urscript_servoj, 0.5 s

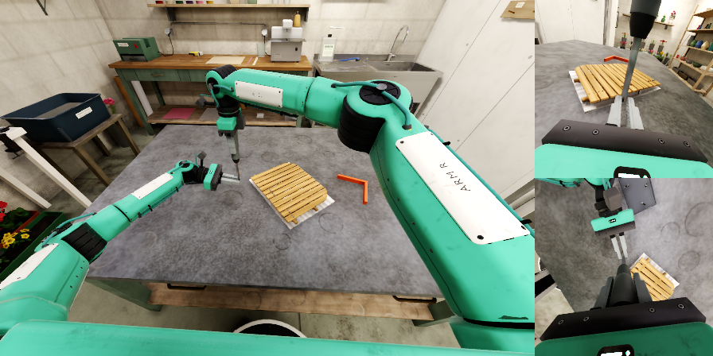R joints 104 -9 -100 52 -72 89 -26, 658 148 246, 1 0 -100, 100 -7 1, 34. L joints 49 41 -56 73 -40 65 -91, 657 159 79, 0 -98 -19, -100 0 0, 10. Torso joints 564. Base. Camera 139 7 599, 72 4 -69, 5 -100 0
servoj([1.8220, -0.1647, -1.7487, 0.9101, -1.2513, 1.5520, -0.4458]) # right
rq_move(175) # right
servoj([0.8499, 0.7144, -0.9841, 1.2825, -0.6933, 1.1350, -1.5813]) # left
rq_move(232) # left
set_torso([0.564])
set_base([0.000, 0.000, 0.0000])

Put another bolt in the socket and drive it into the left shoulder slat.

servoj([1.8301, -0.1054, -1.7456, 0.9360, -1.2520, 1.5622, -0.4785]) # right
rq_move(198) # right
servoj([0.8830, 0.7404, -0.9963, 1.2435, -0.7553, 1.1779, -1.6744]) # left
